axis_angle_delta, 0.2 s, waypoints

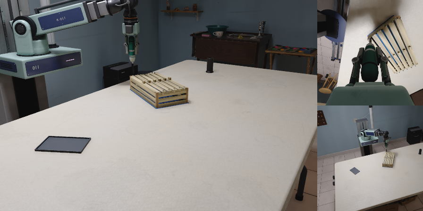R 473 253 195, -2 3 -100, 90 43 -1, 30. Base. Camera 1405 -873 449, -53 77 -35, 82 57 -1

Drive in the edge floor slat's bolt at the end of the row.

position: 0.0 0.0 -0.3; rotation: 0.58 0.71 -0.40 0.1; gripper: 0.0
